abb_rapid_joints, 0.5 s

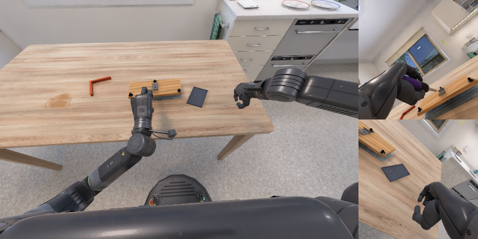R joints 110 73 -112 128 55 -62 65, 440 -286 143, 0 0 -100, 100 0 0, 2, tips 18 34 107, 18 60 108, 7 43 74, -10 40 66, -21 39 60. L joints 17 26 -49 129 -55 -64 65, 474 102 165, 85 5 -52, -52 -1 -85, 22, tips 15 -27 124, 24 -63 125, 5 -66 124, -10 -43 56, -22 -42 50. Torso joints 246. Base. Head -3 53. Camera 105 -6 561, 53 -3 -84, -6 -100 0
T_ROB_R: MoveAbsJ [109.8,73.1,-112.2,128.0,55.2,-61.8,65.0], vmax, fine, tool0;
T_ROB_R: g_MoveTo 2.5;
T_ROB_R: Set_thumb [17.6,34.1,106.6];
T_ROB_R: Set_index [18.5,60.0,107.8];
T_ROB_R: Set_middle [6.6,43.2,73.7];
T_ROB_R: Set_ring [-9.7,40.0,66.1];
T_ROB_R: Set_little [-21.2,39.1,59.5];
T_ROB_L: MoveAbsJ [16.9,25.8,-49.0,128.9,-55.3,-64.1,65.0], vmax, fine, tool0;
T_ROB_L: g_MoveTo 22.2;
T_ROB_L: Set_thumb [15.3,-27.2,123.7];
T_ROB_L: Set_index [23.7,-63.2,124.9];
T_ROB_L: Set_middle [5.3,-65.7,124.3];
T_ROB_L: Set_ring [-10.2,-42.9,55.8];
T_ROB_L: Set_little [-21.9,-41.9,50.4];
Set_torso [246.1];
Set_base [0.0,0.0,0.0];
Set_head [-3.4,52.8];

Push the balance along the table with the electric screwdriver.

T_ROB_R: g_MoveTo 2.7;
T_ROB_R: Set_thumb [17.6,33.8,106.3];
T_ROB_R: Set_index [17.8,60.6,108.3];
T_ROB_R: Set_middle [6.6,43.3,73.1];
T_ROB_R: Set_ring [-9.7,40.0,66.2];
T_ROB_R: Set_little [-21.1,39.2,60.0];
T_ROB_L: MoveAbsJ [14.0,23.1,-51.1,124.3,-64.3,-63.7,70.0], vmax, fine, tool0;
T_ROB_L: g_MoveTo 7.2;
T_ROB_L: Set_thumb [15.8,-49.4,116.6];
T_ROB_L: Set_index [21.8,-54.7,121.8];
T_ROB_L: Set_middle [6.2,-55.2,119.6];
T_ROB_L: Set_ring [-10.2,-42.8,55.7];
T_ROB_L: Set_little [-21.5,-42.0,50.3];
